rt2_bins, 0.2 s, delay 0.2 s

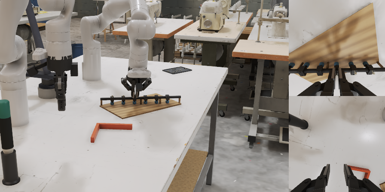R 349 -481 931, 0 -1 -100, -45 89 -1, 34. L 423 -14 830, -20 36 -91, -90 -44 2, 6. Camera 946 -1486 1326, -30 90 -31, 95 32 1

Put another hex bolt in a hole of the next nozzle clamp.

0 128 128 128 128 128 128 153 128 127 128 128 128 128 239
